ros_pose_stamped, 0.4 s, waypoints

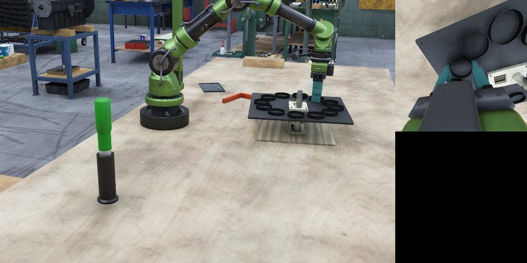R 493 162 99, 0 0 -100, 0 -100 0, 51. Camera 563 -1418 504, -28 90 -33, 95 30 1
pose: {position: {x: 0.4928, y: 0.1617, z: 0.0986}, orientation: {x: 1.000, y: 0.000, z: -0.001, w: 0.001}}
gripper: {position: 0.0509}

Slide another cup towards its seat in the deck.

pose: {position: {x: 0.4902, y: 0.1687, z: 0.0986}, orientation: {x: 1.000, y: 0.000, z: -0.001, w: 0.001}}
gripper: {position: 0.0409}
